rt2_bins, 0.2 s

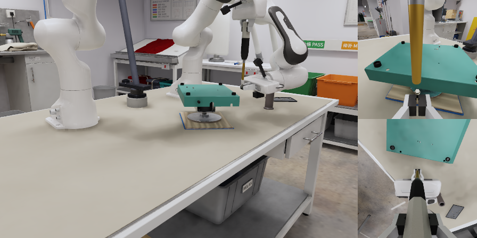R 500 120 368, 1 2 -100, -83 56 0, 28. L 505 130 138, -55 -82 -14, -83 56 0, 2. Camera 1067 -962 345, -61 74 -28, 77 64 2

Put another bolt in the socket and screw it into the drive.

0 128 128 128 128 128 128 255 128 128 133 128 128 128 241
